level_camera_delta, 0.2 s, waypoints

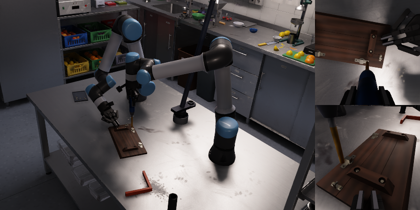R -203 1099 1668, 63 52 -57, -67 0 -74, 10. L -102 925 1646, 1 100 0, -50 0 87, 32. Camera 1892, 3 50 87, 100 -5 0

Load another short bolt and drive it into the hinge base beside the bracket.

R500503500501500501500 L498489500500500500490
